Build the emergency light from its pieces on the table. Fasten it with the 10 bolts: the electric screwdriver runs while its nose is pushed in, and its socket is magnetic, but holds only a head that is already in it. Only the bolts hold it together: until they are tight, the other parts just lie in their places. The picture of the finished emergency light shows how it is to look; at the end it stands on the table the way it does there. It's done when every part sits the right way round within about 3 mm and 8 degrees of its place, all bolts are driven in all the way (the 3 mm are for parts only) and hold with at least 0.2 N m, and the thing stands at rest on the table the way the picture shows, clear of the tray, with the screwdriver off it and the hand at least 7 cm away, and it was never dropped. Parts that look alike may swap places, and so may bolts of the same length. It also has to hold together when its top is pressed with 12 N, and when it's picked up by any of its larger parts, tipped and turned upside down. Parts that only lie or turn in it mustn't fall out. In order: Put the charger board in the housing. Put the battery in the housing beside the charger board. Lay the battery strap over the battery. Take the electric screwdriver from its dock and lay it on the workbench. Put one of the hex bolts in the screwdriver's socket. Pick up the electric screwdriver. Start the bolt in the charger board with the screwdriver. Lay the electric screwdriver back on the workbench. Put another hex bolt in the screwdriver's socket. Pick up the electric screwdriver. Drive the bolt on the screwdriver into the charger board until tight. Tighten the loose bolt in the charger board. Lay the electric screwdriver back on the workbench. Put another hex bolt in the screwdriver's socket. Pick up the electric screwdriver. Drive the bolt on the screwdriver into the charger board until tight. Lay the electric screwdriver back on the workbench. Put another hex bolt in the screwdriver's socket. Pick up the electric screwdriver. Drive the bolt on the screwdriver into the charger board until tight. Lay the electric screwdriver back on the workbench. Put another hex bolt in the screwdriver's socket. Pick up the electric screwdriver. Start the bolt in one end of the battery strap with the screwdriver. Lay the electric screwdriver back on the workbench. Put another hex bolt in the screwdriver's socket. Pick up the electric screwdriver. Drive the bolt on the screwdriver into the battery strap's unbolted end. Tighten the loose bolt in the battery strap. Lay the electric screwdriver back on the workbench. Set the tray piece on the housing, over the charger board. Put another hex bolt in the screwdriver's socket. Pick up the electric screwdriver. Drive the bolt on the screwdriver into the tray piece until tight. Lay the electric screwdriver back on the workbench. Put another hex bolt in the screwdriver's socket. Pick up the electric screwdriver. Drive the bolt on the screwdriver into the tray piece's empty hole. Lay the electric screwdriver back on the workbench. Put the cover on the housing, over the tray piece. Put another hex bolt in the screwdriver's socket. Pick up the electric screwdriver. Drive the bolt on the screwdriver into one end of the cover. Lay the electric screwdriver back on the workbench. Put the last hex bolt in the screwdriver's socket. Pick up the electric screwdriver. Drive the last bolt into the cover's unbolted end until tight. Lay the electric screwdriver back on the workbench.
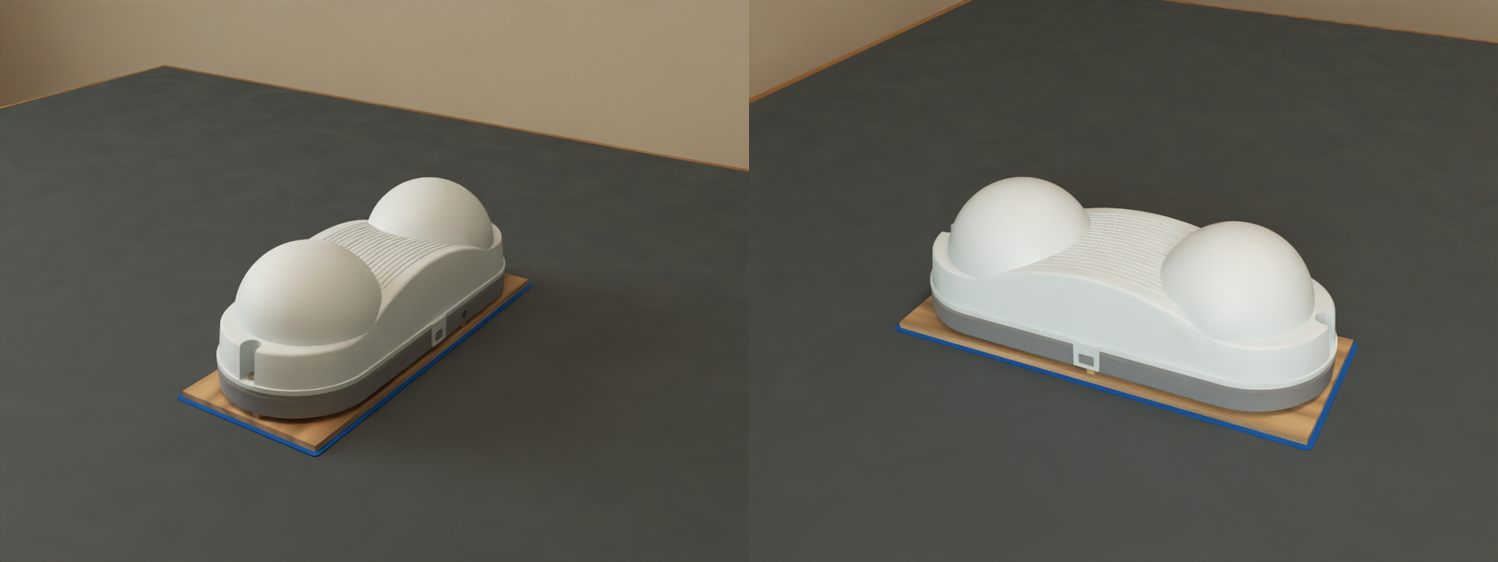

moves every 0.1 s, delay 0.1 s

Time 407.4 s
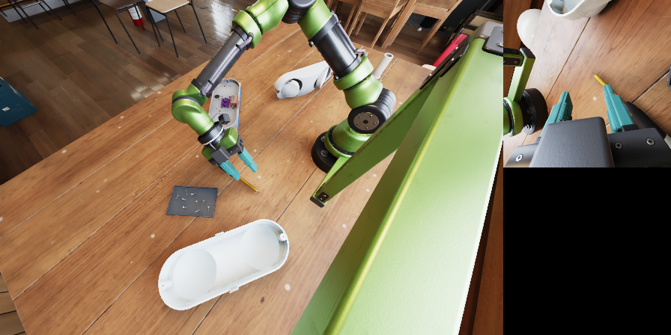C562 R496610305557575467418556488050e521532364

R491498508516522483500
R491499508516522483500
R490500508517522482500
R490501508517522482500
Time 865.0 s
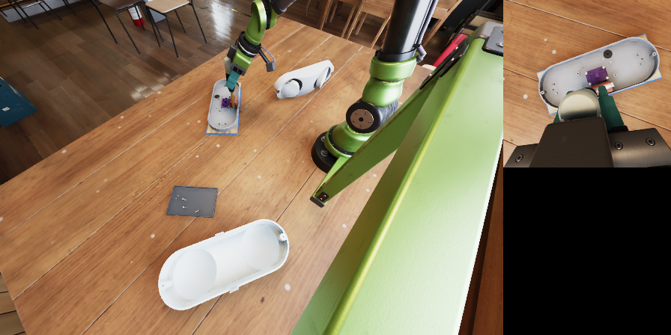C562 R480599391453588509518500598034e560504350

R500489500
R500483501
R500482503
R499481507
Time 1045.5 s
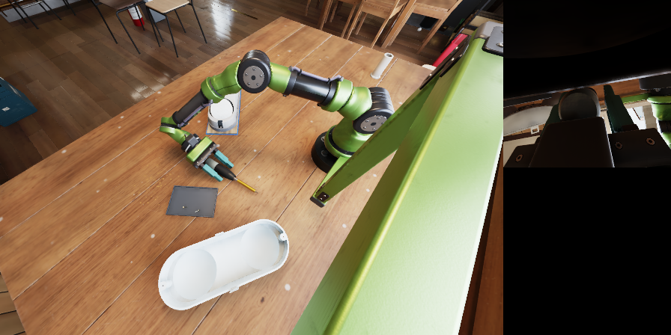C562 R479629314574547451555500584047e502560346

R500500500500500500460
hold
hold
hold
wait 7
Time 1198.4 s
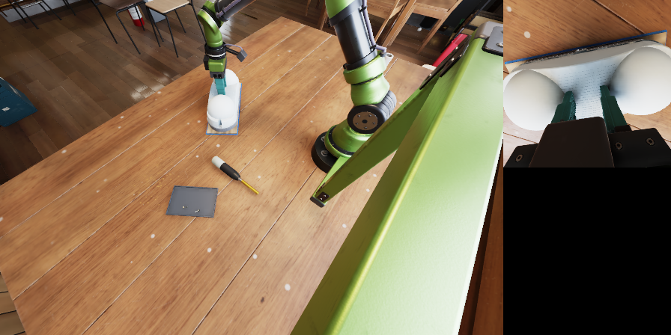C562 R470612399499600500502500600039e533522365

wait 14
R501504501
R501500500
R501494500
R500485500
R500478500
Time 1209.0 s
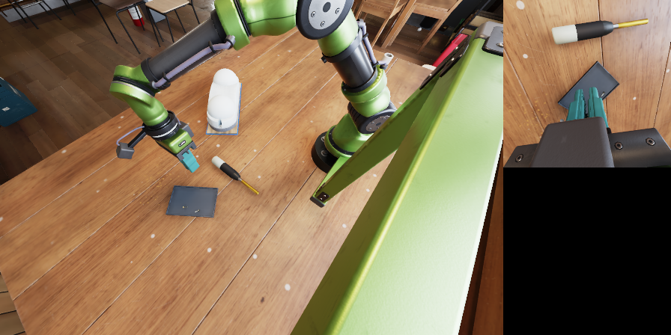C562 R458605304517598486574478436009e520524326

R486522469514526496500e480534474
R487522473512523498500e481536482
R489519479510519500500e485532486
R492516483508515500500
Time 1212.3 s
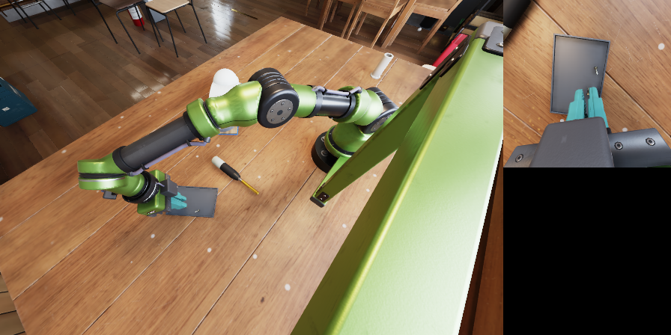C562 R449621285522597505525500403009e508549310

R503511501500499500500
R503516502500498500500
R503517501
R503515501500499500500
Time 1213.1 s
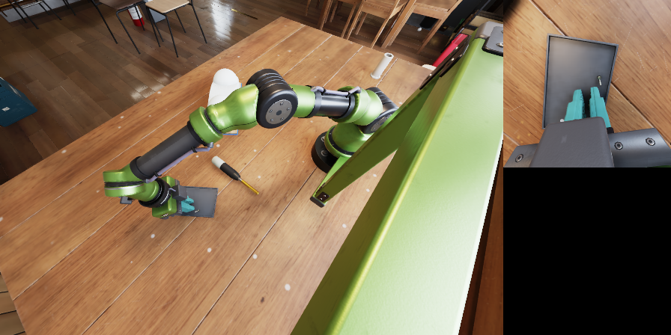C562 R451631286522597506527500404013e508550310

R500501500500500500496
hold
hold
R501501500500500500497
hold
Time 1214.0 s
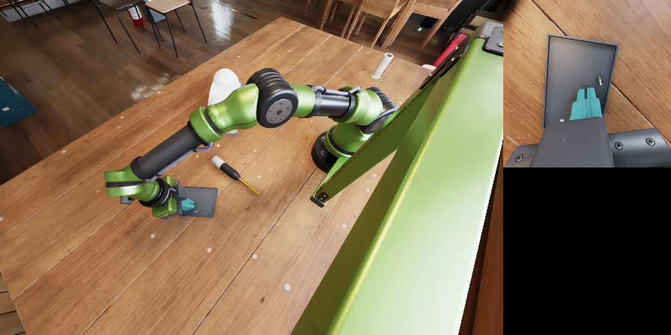C562 R451631286521598506527500404002e508550310

R500501500500500499504
hold
R500501500500500500500
hold
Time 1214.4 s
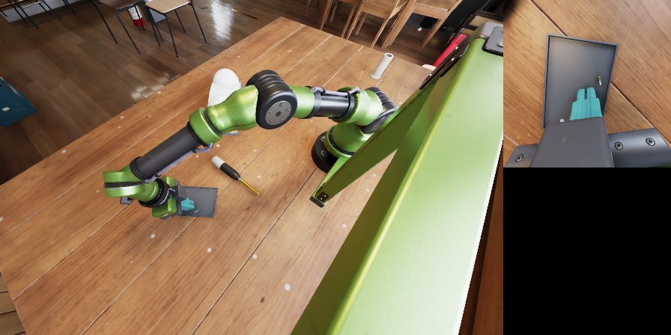C562 R451631286522597506527500404002e507550310

hold
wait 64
R500500500500500500490
R500497500
R501493501500499500500
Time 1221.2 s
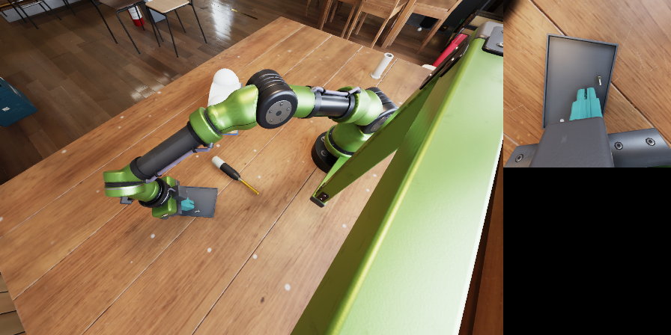C562 R451631286522597506527500404002e508550310

R501486501500498500500
R502479500499495500500
R505472500498490500500e506483506
R507467500497484499500
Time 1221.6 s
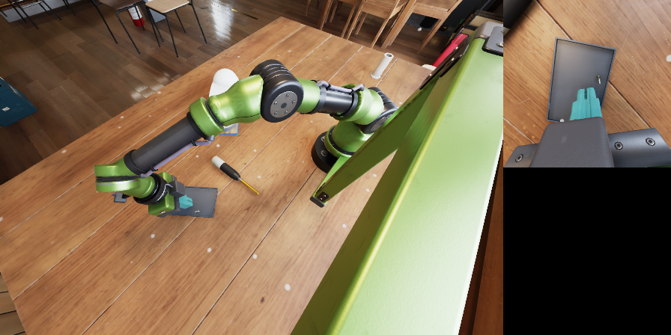C562 R452623286521598506533499406002e509546311

R509466501496477499500e509479511
R512469500495472499500
R513474501495469499500
R513479501495467498500
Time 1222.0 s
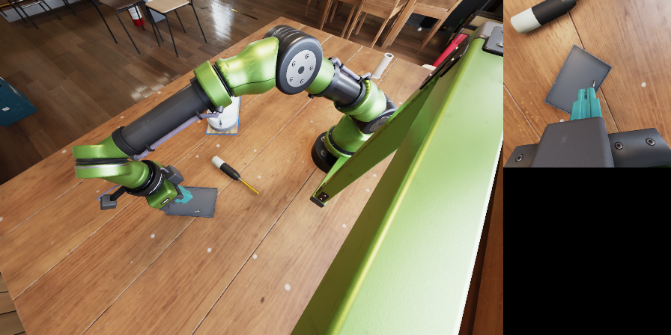C562 R457609286519598507565493424002e513536315

R513483502495467498500
R513485501495467498500e510484511
R513487501494467498500
R514489502495467498500
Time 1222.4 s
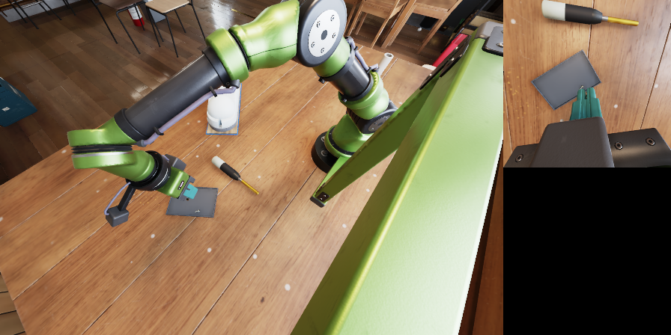C562 R463601287517598509593486467002e518528319

R514490501495467499500
R513491501495466499500
R513492502496466498500
R514494501496467498500
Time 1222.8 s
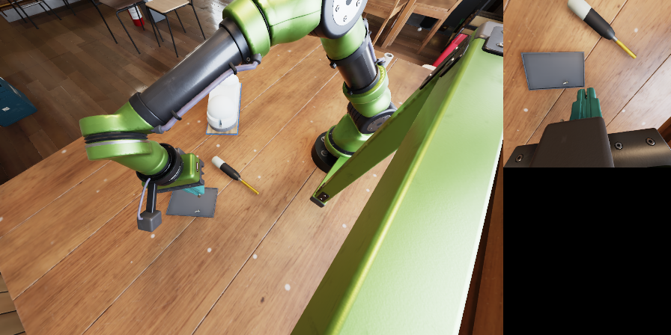C562 R469597288514599510597484519002e523522323

R514495501496467498500
R513496501496466498500
R513496501496467498500
R513497501496467498500
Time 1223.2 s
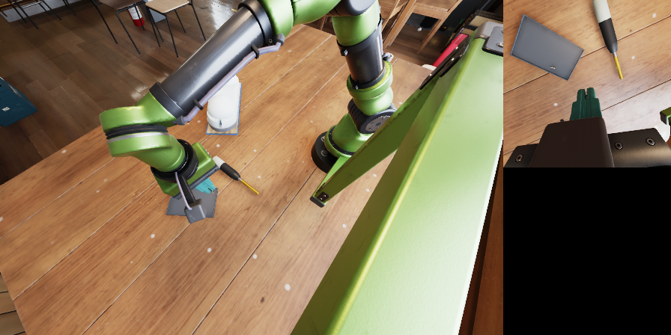C562 R475595288512599510574485566002e528517326

R513499501497466498500
R513500501497466498500
R513500501497467498500
R513500501497467498500
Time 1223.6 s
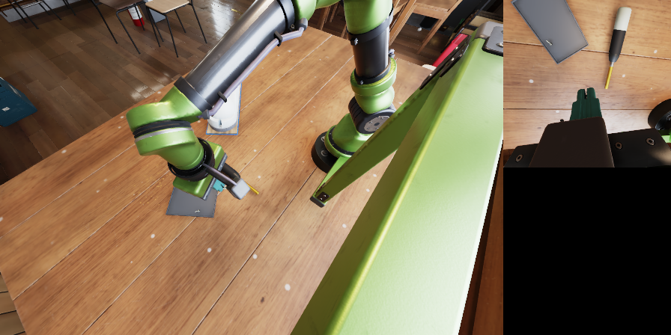C562 R481595289509599510531488594002e533514329

R513502501497466498500
R514503501497466498500
R514503501498467498500
R513503501498467499500
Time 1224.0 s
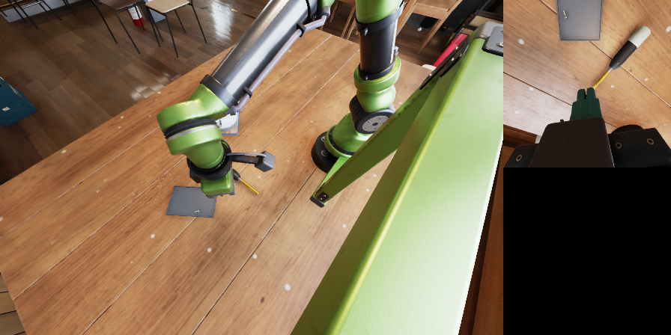C562 R487595289506599509479492598002e537511332

R513505502498466499500
R513507502498466498500
R513508501499467498500e504498508
R513508501499467499500
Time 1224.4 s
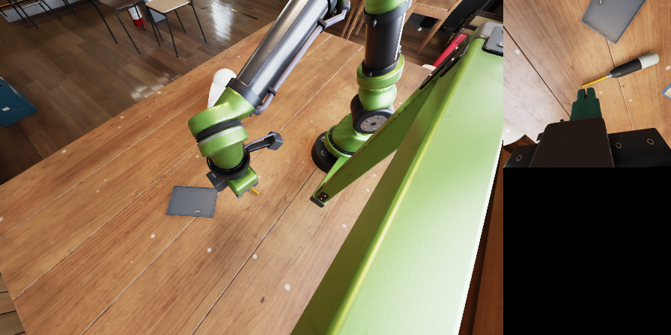C562 R492598290503600509433496574002e541509335

R513509501499466499500
R513510500499466499500
R513511500499466499500
R513512500499466499500
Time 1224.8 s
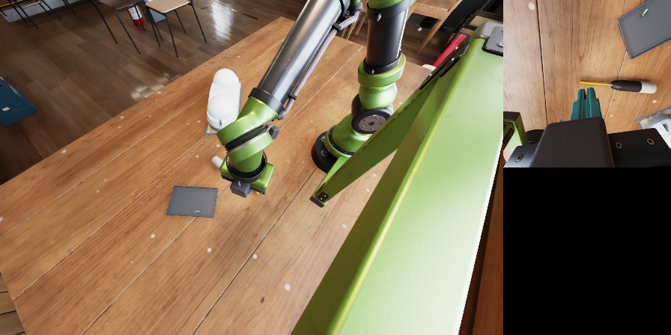C562 R498602290500600508405497531002e543508337

R513513501499467499500
R514515501500467499500
R513517500500466499500e493504508
R512519500500467499500
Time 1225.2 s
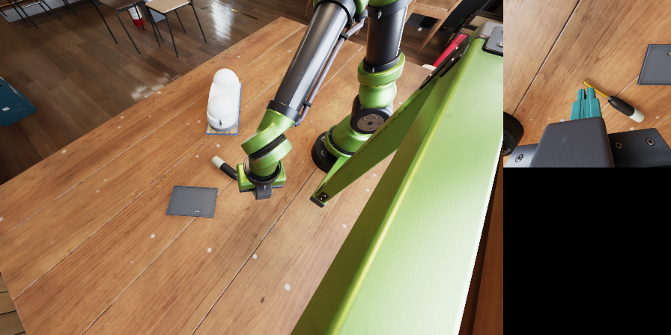C562 R504609290497600506402499479002e543508340

R511522501500469499500
R510524500500472499500
R509523500500478500500
R508522500500483500500
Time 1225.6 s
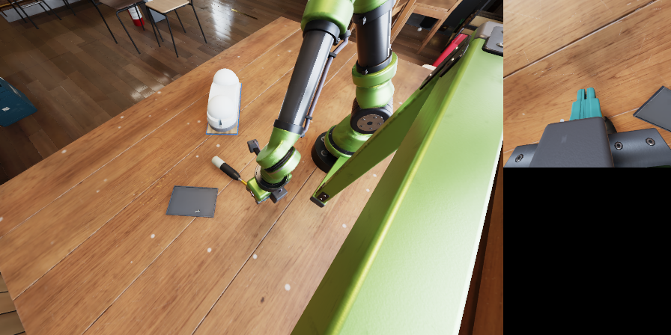C562 R509619290496600505421500438002e538511342

R506520500500487500500
R504518500501491500500
R503513501501494500500
R501508500500496500500
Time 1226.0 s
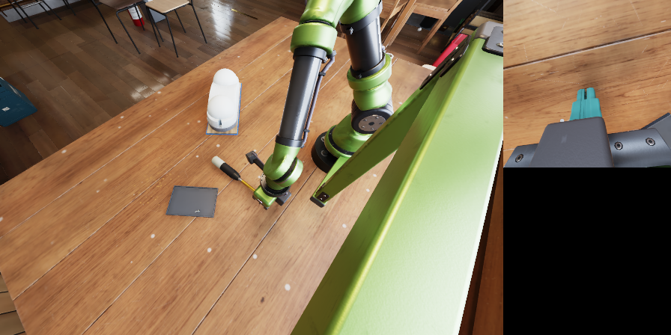C562 R512627290495600505434501425002e532515340

R500504500
hold
R500500500500500500500
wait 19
R499500501
R497501502
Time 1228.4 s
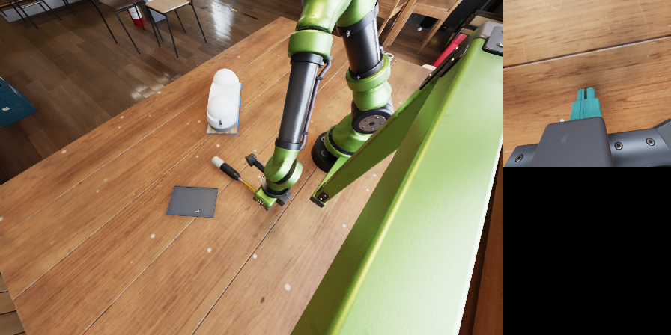C562 R512629290495600505436500423002e530516340

R495501503
R494501504499499499500
R495500503
R497500502498500498500
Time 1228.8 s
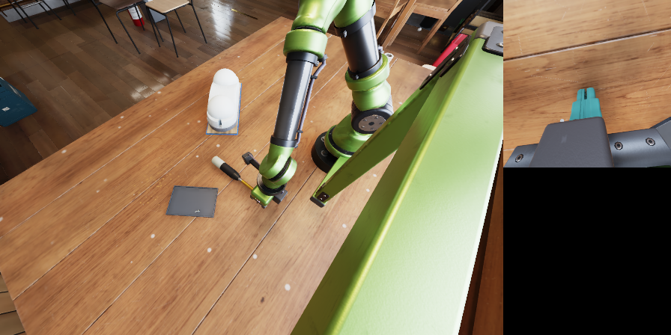C562 R509629292496600504436500423002e530516341

R498500502497500496500
R498500502495500494500
R499500501494500493500
R498499501494500493500
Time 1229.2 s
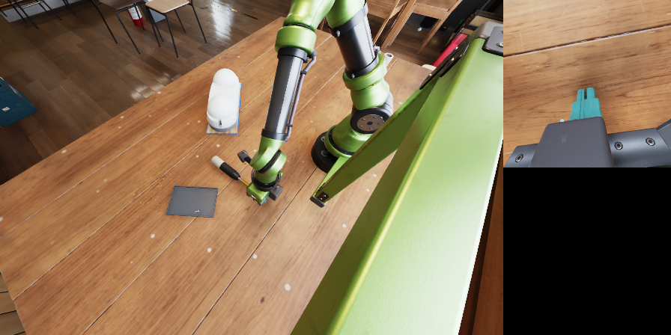C562 R509629293503600498437500423002e528518346

R498499500495500494500
R497500499497500497500
R496500498499500498500
R495500498
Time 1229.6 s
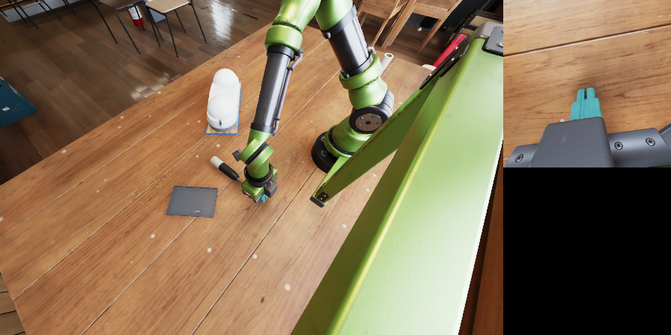C562 R508629292511599491437500423002e526522352

R495500498499500499500
R497500499
hold
R499500502500500500500
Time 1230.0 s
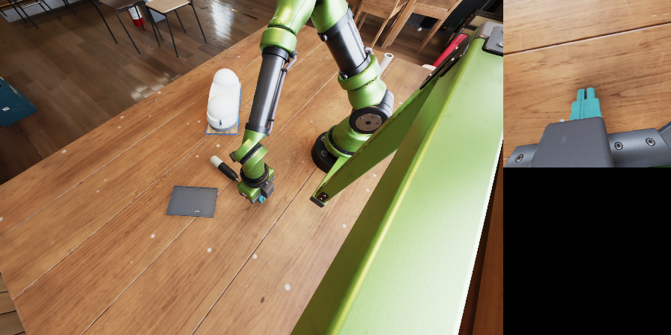C562 R506629291513599490437500423002e524524353

R500501504
R501501506499500499500
R502501506
R503500505
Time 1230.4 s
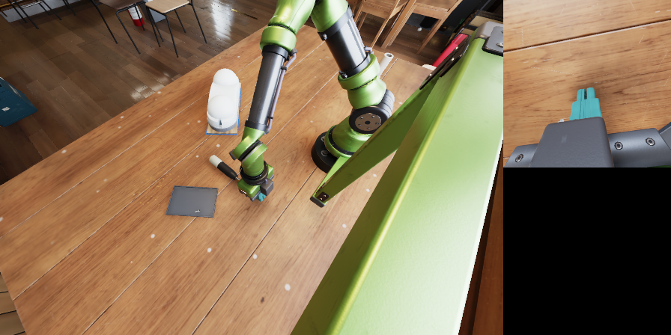C562 R506629293513598489437500423002e525524354

R502500505500501499500
R500500504499501498500
R499500503498500497500
R499499502497500497500
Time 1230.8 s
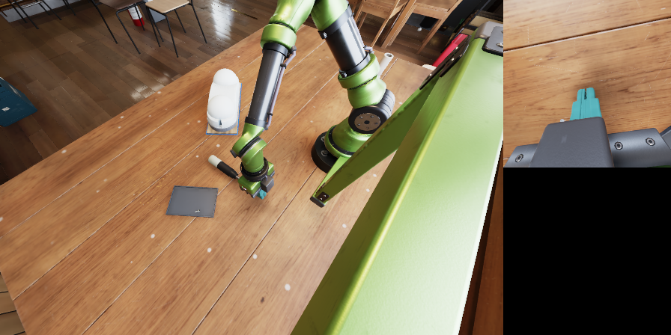C562 R507629295516598487436500423001e525524357

R499498501496500496500
R499498501495500494500
R499498501495500494500
R499499501496500495500
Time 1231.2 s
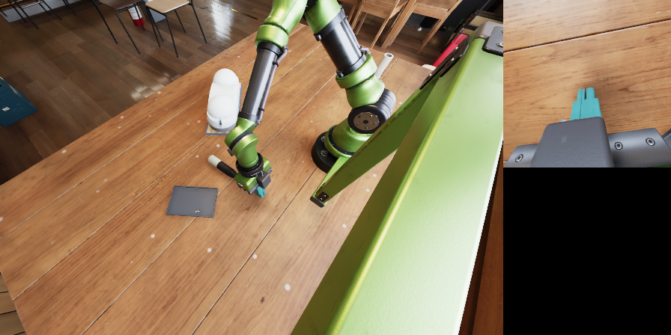C562 R507628295523595481436500423001e524528362

R500499500498500497500
R500498499499500499500
R501498499499500499500
R502499498
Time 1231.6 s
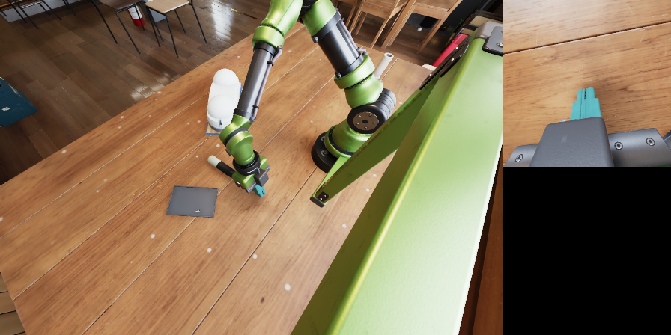C562 R507628295527594478437500423001e523530365

R502499498
R502499499500500499500
hold
hold
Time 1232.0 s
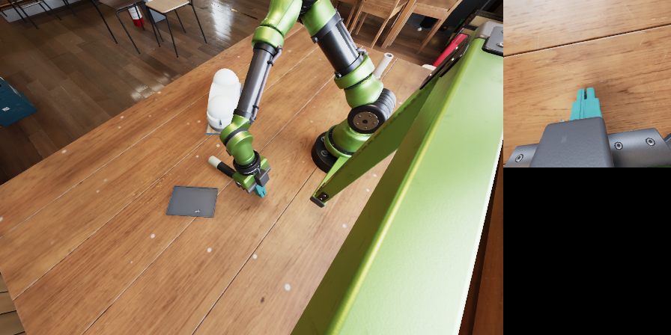C562 R508627295528593477436500423002e523531365

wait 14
R500500500500500500518
hold
hold
hold
hold
hold
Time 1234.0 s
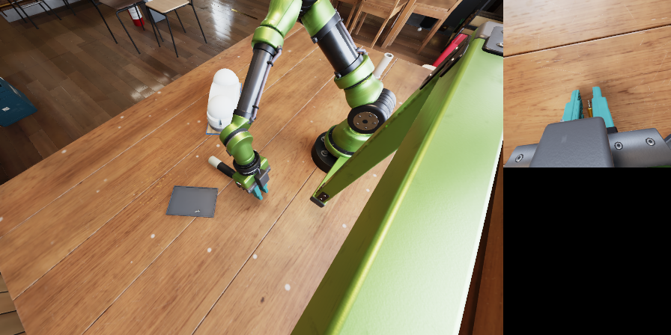C562 R508627295528593477436500423020e523531365

hold
hold
hold
hold
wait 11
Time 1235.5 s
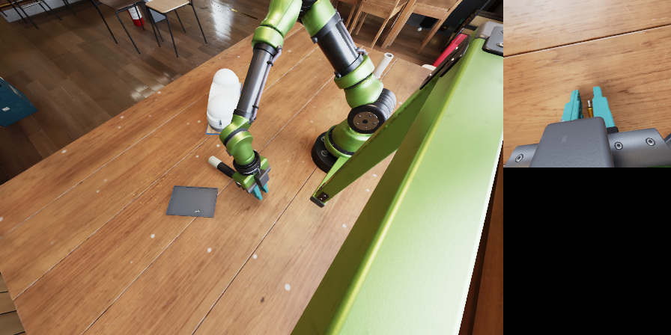C562 R508627295528593477436500423020e523531365

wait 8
R499497500
R498493501
R497488503500501500500e505498505
R495483505501501499500
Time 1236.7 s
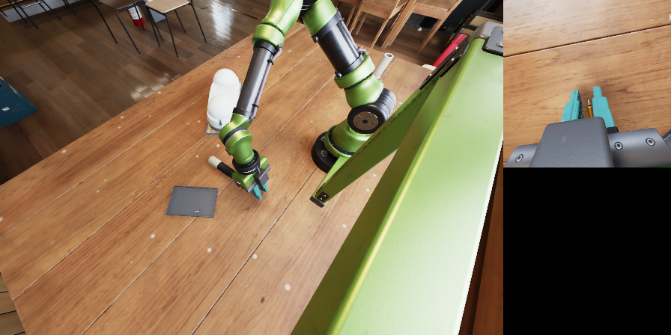C562 R507626295528593477436500423020e524530365

R493481506503504497500
R492480507506509495500
R491482509510514493500
R490485510513519490530
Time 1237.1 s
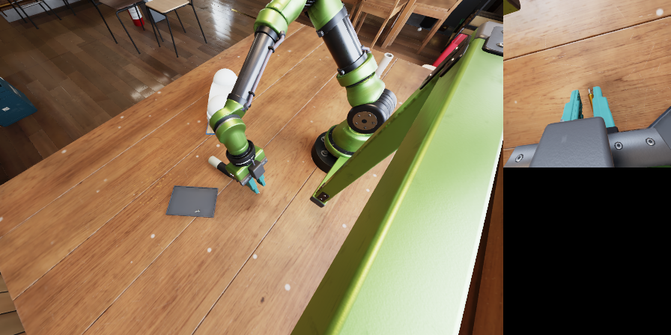C562 R504618298530593480431507428020e527527365

R490488510515522488500
R490490511516523487500
R490492510517523487500
R490493510517524487500
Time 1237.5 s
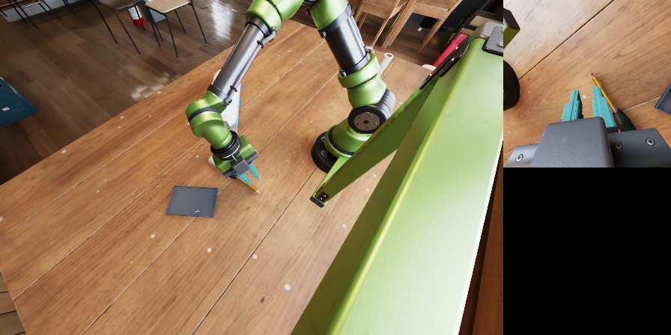C562 R500612302541590488416533458022e525525358

R490495510517524487500
R489496510517524487500
R490497509517524487500
R490498509517523487500
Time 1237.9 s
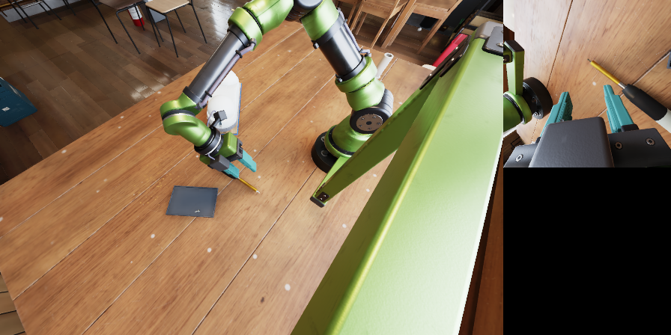C562 R495609307556583493417556501050e520528352

R490499509517523487500
R490500509517524487500
R490501508517524487500
R489502508517524487500
